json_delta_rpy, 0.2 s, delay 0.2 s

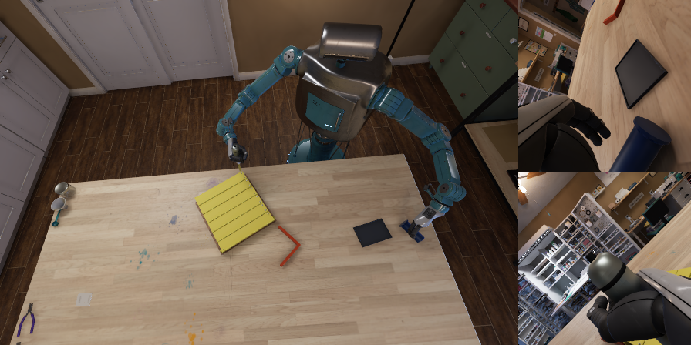R 596 -109 239, -21 98 -5, 98 21 -6, 0, tips 35 64 102, 20 38 68, 5 37 67. L 361 641 61, 17 30 -94, -95 30 -8, 55, tips 15 -12 125, 21 -82 125, 4 -82 125. Base. Camera 955 301 1157, -32 -32 -89, -62 78 -6

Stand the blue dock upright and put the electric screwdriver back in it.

{"left": {"position": {"x": 0.9, "y": 6.3, "z": -2.1}, "rotation": {"roll": -5.8, "pitch": 3.2, "yaw": 0.6}}}
